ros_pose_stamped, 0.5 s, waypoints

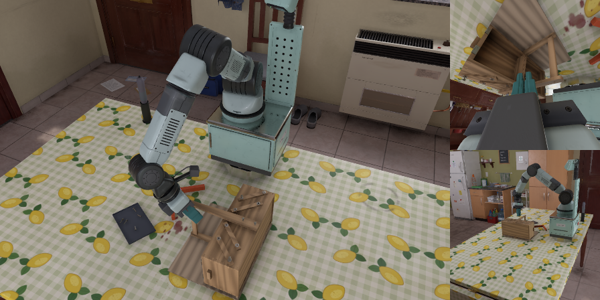R 450 15 934, -27 40 -87, -55 -81 -20, 6. Camera 1009 379 1735, -69 -33 -64, -42 91 -2
pose: {position: {x: 0.4502, y: 0.0147, z: 0.9343}, orientation: {x: -0.932, y: 0.261, z: 0.192, w: 0.163}}
gripper: {position: 0.0061}

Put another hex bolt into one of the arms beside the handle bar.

pose: {position: {x: 0.4577, y: 0.0727, z: 0.9550}, orientation: {x: -0.883, y: 0.352, z: 0.283, w: 0.125}}
gripper: {position: 0.0002}
